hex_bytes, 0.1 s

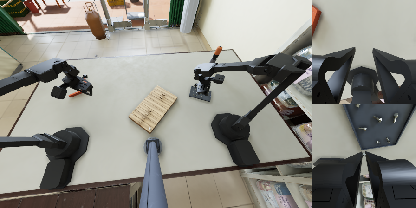R 341 596 419, 50 83 -26, 46 -1 89, 6. L -385 504 359, -1 100 0, 92 1 -40, 34. Head -6 60. Camera 652, 0 87 50, 100 0 0

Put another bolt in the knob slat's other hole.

8B675076476988272CF868008008008008008007E5800800
